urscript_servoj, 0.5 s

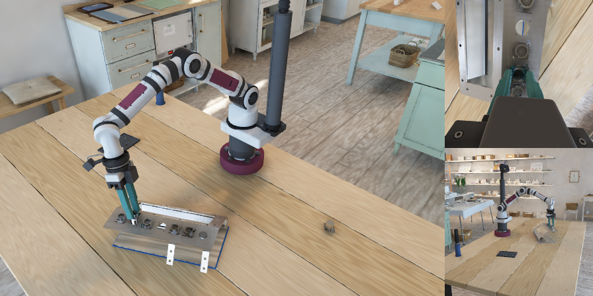R joints 2 47 70 -6 75 -149, 510 36 142, 3 24 -97, 87 47 14, 24. Camera 838 678 850, -59 -55 -59, -68 73 0
servoj([0.0427, 0.8126, 1.2159, -0.0983, 1.3049, -2.6057])
rq_move(180)

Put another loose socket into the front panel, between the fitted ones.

servoj([0.0040, 0.9474, 0.9732, -0.2861, 1.5649, -2.5764])
rq_move(205)
